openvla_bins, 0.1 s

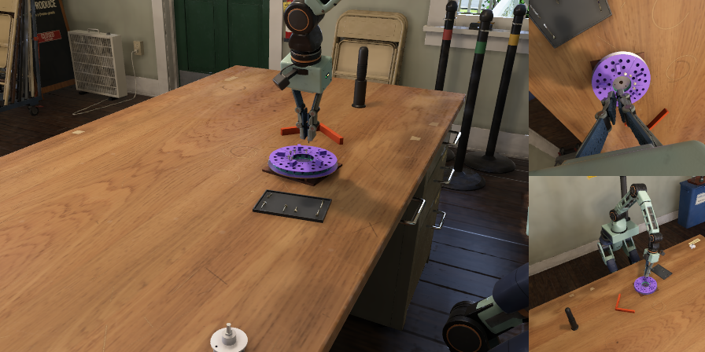R 101 -105 1171, 8 77 64, -88 -25 40, 6. Base. Camera 509, 1 -91 -42

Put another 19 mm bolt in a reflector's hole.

130 131 138 140 132 126 11 128 128 128
